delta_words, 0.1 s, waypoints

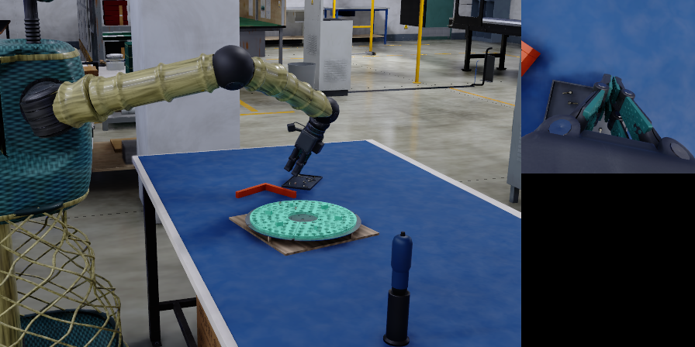R 110 606 2186, -42 88 20, 43 1 90, 2. Base. Camera 646, 0 27 96, 100 0 0

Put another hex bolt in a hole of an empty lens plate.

R right 1 down 2 near 3 tipaway 1 cw 14 close 2 B500500499
